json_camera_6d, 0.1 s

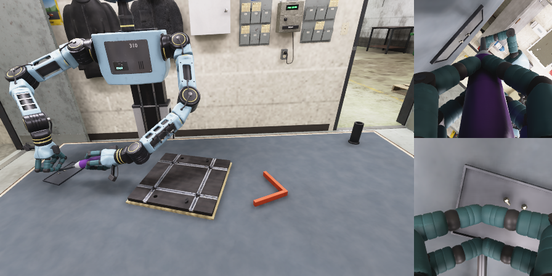R -639 141 912, 2 91 42, 8 -42 91, 0, tips 19 -6 108, 19 5 107, -19 5 108, -19 -5 109. L -468 99 871, -95 19 24, -29 -34 -89, 0, tips 21 6 128, 19 -10 129, -19 -11 130, -19 13 130. Base. Camera 548, -5 -89 -46
{"right": {"position": [-0.639, 0.141, 0.912], "rotation": [-0.996, -0.017, 0.083, 0.083, -0.416, 0.906], "gripper": 0.000, "thumb": [0.019, -0.006, 0.108], "index": [0.019, 0.005, 0.107], "middle": [-0.019, 0.005, 0.108], "ring": [-0.019, -0.005, 0.109]}, "left": {"position": [-0.468, 0.099, 0.871], "rotation": [0.092, 0.920, -0.380, -0.292, -0.340, -0.894], "gripper": 0.000, "thumb": [0.021, 0.006, 0.128], "index": [0.019, -0.010, 0.129], "middle": [-0.019, -0.011, 0.130], "ring": [-0.019, 0.013, 0.130]}, "base": [0.000, 0.000, 0.000]}

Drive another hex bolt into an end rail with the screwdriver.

{"right": {"position": [-0.639, 0.141, 0.912], "rotation": [-0.996, -0.017, 0.083, 0.083, -0.416, 0.905], "gripper": 0.000, "thumb": [0.019, 0.000, 0.103], "index": [0.019, -0.004, 0.100], "middle": [-0.019, -0.005, 0.100], "ring": [-0.019, 0.005, 0.100]}, "left": {"position": [-0.468, 0.098, 0.871], "rotation": [0.091, 0.920, -0.380, -0.291, -0.340, -0.894], "gripper": 0.000, "thumb": [0.018, -0.003, 0.124], "index": [0.019, 0.009, 0.119], "middle": [-0.019, 0.011, 0.118], "ring": [-0.019, -0.010, 0.119]}, "base": [0.000, 0.000, 0.000]}
